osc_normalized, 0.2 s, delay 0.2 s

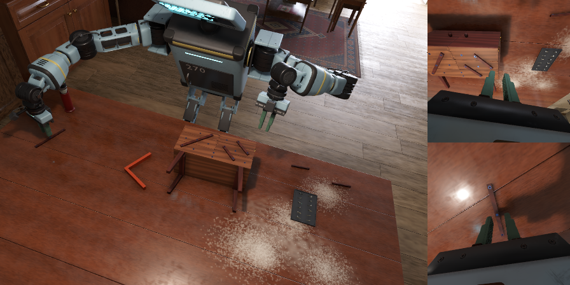R 581 -558 43, -1 0 -100, -30 -95 0, 26. L 406 329 253, 34 -5 -94, 17 99 0, 18. Base. Camera 1271 324 1019, -67 -14 -73, -30 95 9

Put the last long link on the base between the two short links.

[0.000, 0.000, -0.006, 0.000, 0.000, 0.000, 0.53, 0.000, 0.000, 0.000, 0.000, 0.000, 0.000, 0.67, 0.000, 0.000, 0.000]
